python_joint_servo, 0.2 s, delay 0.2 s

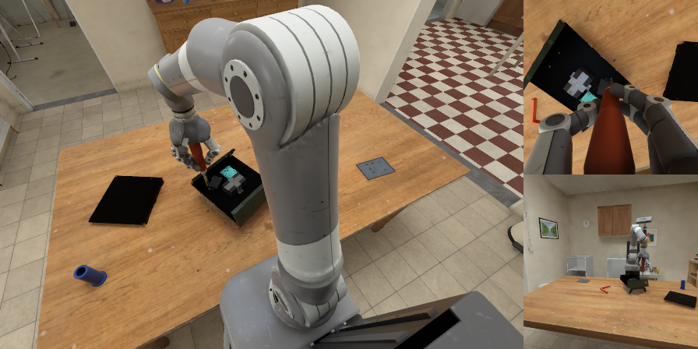R joints -8 12 5 107 -22 72 -69, 532 104 239, 0 0 -100, 45 89 0, 18, tips 0 -23 175, 30 7 177, 0 19 177, -30 94 176. Torso joints 672. Base. Camera 8 125 775, 56 -26 -79, -42 -91 0
arm.servo_j([-0.138, 0.208, 0.091, 1.860, -0.377, 1.262, -1.211])
arm.gripper.move(0.018)
arm.move_thumb(0.000, -0.023, 0.175)
arm.move_index(0.030, 0.007, 0.177)
arm.move_middle(0.000, 0.019, 0.177)
arm.move_ring(-0.030, 0.094, 0.176)
torso.move(0.672)
base.move(0.000, 0.000, 0.000)

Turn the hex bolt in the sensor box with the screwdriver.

arm.servo_j([-0.179, 0.194, 0.035, 1.852, -0.370, 1.293, -0.729])
arm.gripper.move(0.004)
arm.move_thumb(0.000, 0.002, 0.165)
arm.move_index(0.030, -0.005, 0.172)
arm.move_middle(0.000, -0.007, 0.164)
